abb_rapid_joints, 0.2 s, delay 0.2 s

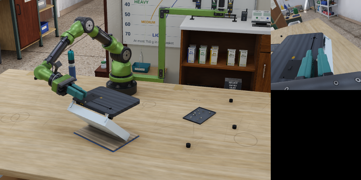R joints 28 45 6 79 35 104 23, 519 -7 204, 24 93 -29, 97 -25 1, 14. Camera 1824 575 840, -88 -24 -40, -26 97 -1
MoveAbsJ [27.8,45.0,5.6,78.9,35.1,104.1,22.6], vmax, fine, tool0;
g_MoveTo 14.1;

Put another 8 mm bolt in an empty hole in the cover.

MoveAbsJ [26.9,42.5,5.2,80.8,35.4,103.1,23.7], vmax, fine, tool0;
